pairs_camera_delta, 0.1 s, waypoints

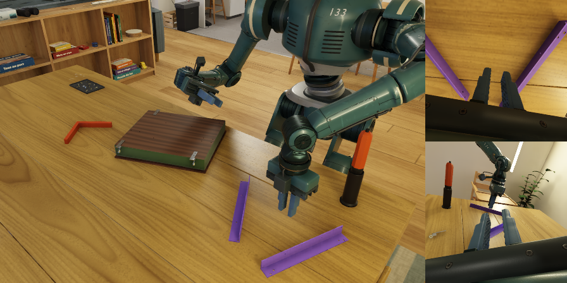R 7 -118 1055, 49 46 -74, -75 -20 -63, 20. L 178 159 852, 0 84 54, 66 40 -63, 18. Base. Camera 661, 0 -85 -52

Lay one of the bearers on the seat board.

R: position x=+0 y=+0 z=+0 rotation rx=+0.2 ry=+0.0 rz=-0.1 grip=-1 | L: position x=-14 y=+28 z=-35 rotation rx=-0.5 ry=+6.2 rz=+3.8 | base forward=+0 left=+0 turn_left=+0.0
